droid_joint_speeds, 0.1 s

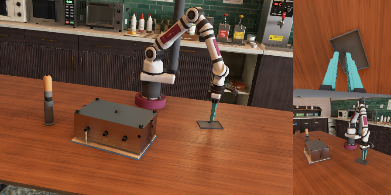R joints -61 38 111 -3 37 148, 163 331 797, -7 0 -100, 97 -22 -7, 16. Camera 1500 181 1355, -93 -13 -35, -16 98 8

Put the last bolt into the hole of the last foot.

[0.00, 0.09, 0.05, 0.09, -0.26, 0.20, 0.84]
